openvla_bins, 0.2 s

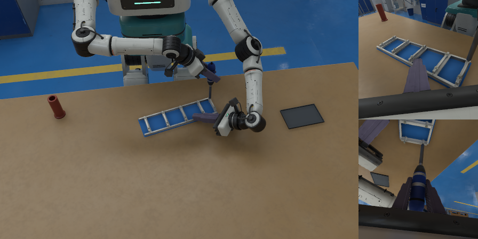R 137 -171 1413, 63 29 72, -35 -73 59, 30. L 68 -10 1449, -79 -7 61, 48 -70 53, 0. Base. Camera 1920, -5 -62 -78

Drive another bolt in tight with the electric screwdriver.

128 128 128 128 128 128 0 128 128 128 128 128 128 0 128 128 128
